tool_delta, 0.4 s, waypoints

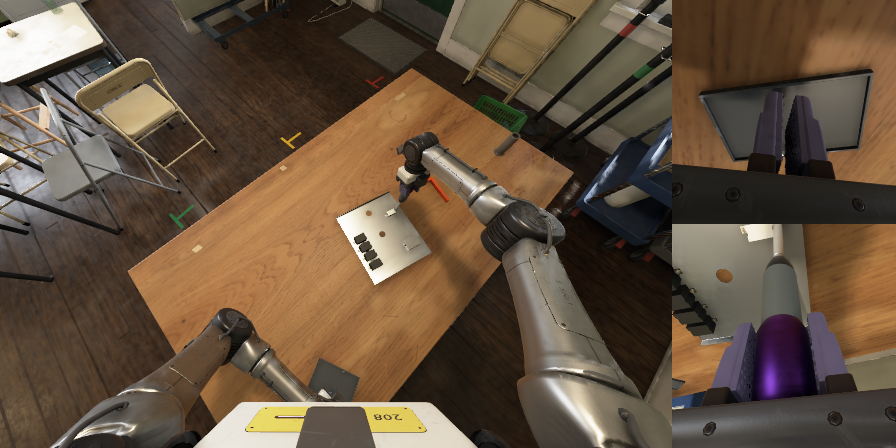R 256 684 397, 9 98 -20, 88 1 47, 36. L -23 835 -258, -4 100 -4, -74 0 67, 7. Base. Head 0 69. Camera 883, 0 93 36, 100 0 0

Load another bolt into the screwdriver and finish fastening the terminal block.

R500500504500500500464 L501500500500500500501 B500500500
